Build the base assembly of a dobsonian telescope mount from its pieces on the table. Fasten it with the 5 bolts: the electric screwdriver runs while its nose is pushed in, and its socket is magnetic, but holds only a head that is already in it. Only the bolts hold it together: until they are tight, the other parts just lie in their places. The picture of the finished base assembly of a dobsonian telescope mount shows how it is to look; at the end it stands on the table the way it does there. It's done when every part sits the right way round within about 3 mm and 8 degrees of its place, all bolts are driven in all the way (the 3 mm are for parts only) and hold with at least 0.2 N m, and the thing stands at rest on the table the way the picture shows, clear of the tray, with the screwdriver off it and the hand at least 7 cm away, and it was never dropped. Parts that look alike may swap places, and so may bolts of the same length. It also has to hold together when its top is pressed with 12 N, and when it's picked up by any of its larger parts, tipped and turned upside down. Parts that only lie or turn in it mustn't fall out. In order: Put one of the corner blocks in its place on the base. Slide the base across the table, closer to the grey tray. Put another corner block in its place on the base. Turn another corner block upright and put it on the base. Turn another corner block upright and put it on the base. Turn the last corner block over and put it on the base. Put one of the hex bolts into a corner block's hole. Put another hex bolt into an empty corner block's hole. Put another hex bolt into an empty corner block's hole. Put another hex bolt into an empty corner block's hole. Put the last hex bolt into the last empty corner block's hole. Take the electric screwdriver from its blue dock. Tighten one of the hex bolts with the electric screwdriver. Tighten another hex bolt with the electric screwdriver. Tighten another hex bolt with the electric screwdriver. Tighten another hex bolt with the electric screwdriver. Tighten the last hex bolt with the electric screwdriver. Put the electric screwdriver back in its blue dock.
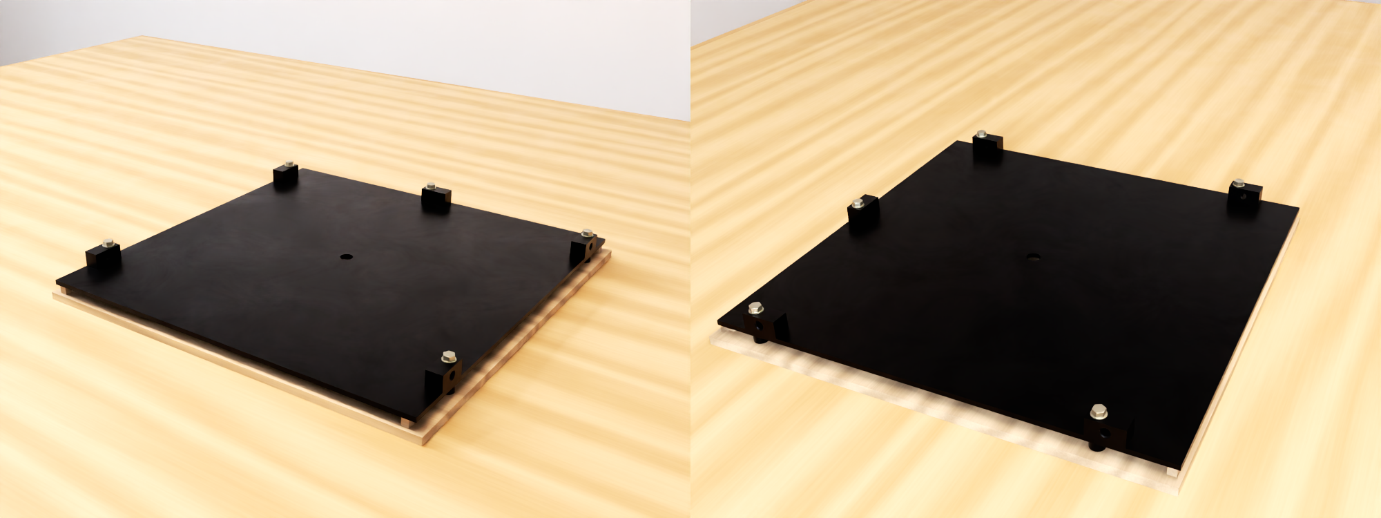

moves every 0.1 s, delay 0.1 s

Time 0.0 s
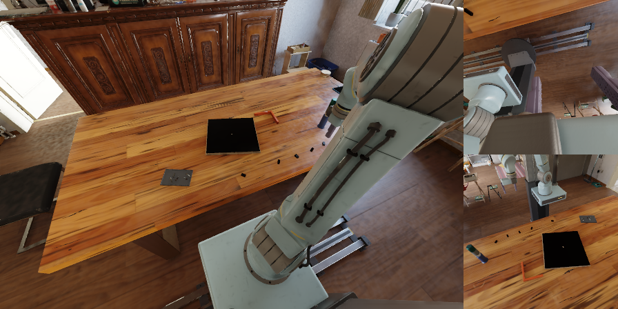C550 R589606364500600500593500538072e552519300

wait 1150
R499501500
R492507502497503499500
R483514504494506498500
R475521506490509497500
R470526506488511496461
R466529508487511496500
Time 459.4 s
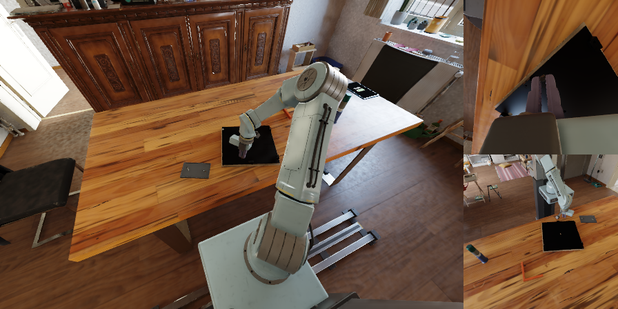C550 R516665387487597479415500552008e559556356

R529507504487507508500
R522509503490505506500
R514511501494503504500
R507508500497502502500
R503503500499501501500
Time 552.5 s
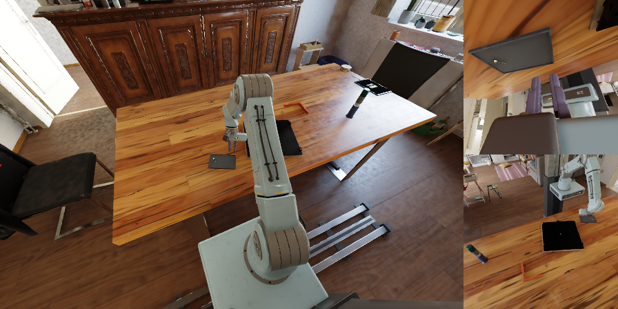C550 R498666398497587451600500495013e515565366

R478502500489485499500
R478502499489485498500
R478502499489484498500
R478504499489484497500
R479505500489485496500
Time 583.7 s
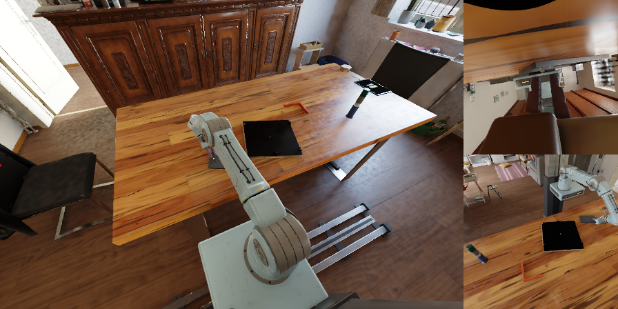C550 R475678397541559430586500551013e487606371

R502508498
hold
hold
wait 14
R501500500
R501500500500499500493
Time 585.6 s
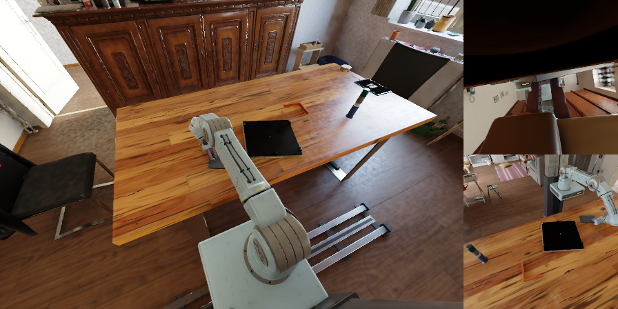C550 R475681396541559430586500551013e487606372

R501500500500499500486
R500500500500500500500
hold
hold
hold
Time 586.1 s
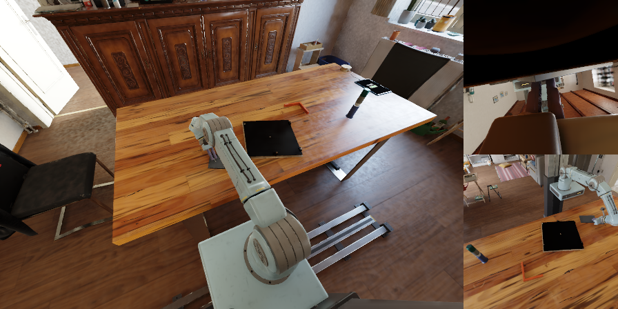C550 R476681396541559431586500551008e487606372

R500497500
R500492500
R500487500
R500484500
R500486500
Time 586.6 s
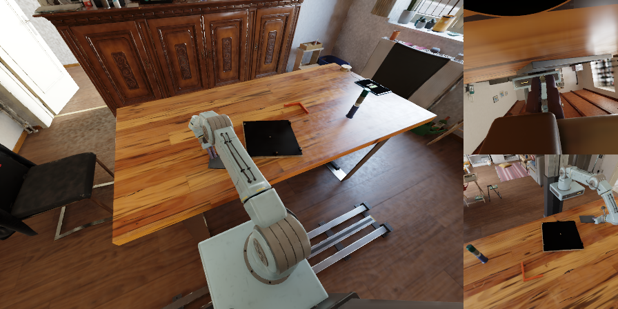C550 R476677396541559431586500551008e487603371

hold
hold
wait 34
R500499500
R501496505502501501500
R502492512506503503500
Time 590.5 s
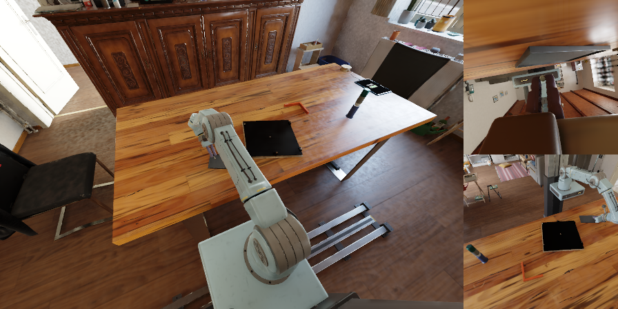C550 R476674396541559431586500551008e488601371

R504491519510505506500
R506492523514507507500
R509493523516508508500
R510494521516508508500
R512496519517508507500
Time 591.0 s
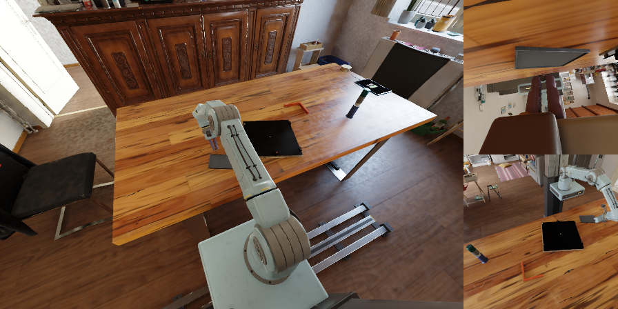C550 R479670406528575441591500542008e495592372

R513497517517508506500e525471498
R514497514517508506500
R516497513517508505500
R517497510517507504500
R519498508517507504500
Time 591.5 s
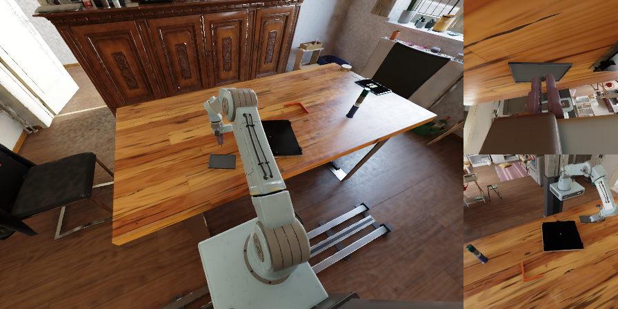C550 R486668414511593464596499528008e508576370

R521498506518508504500
R521498505518508503500
R522498503518508502500
R523499500518507502500
R524499497518508502500
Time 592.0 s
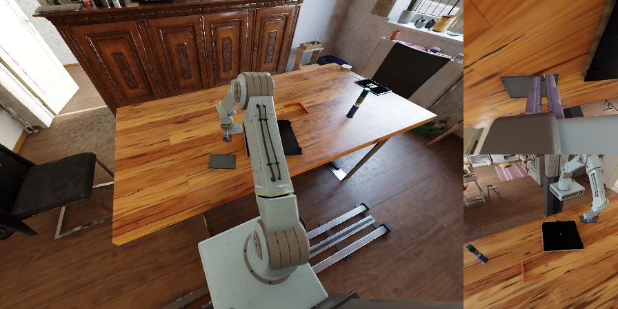C550 R497667417503600495599498513008e516561364

R525498495518508501500
R526499493517507500500
R527500491517508500500
R529500487518508499500
R529501485517507499500
